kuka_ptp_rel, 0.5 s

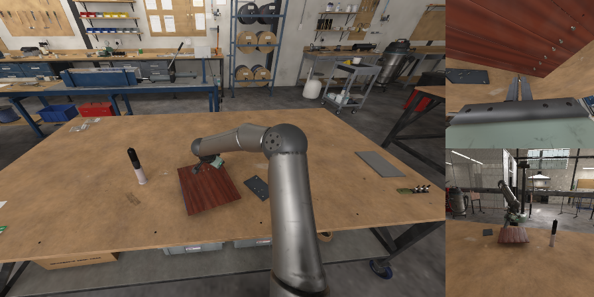R joints 12 45 45 93 -73 60 -70, 657 106 869, 41 -33 -85, 69 72 5, 6. Torso joints 429. Base. Camera 20 142 1456, 80 -7 -60, -9 -100 0

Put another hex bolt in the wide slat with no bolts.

PTP_REL {A1 -19.89, A2 4.84, A3 -9.62, A4 -2.43, A5 -20.65, A6 9.84, A7 19.55}
GRIP(0.0)
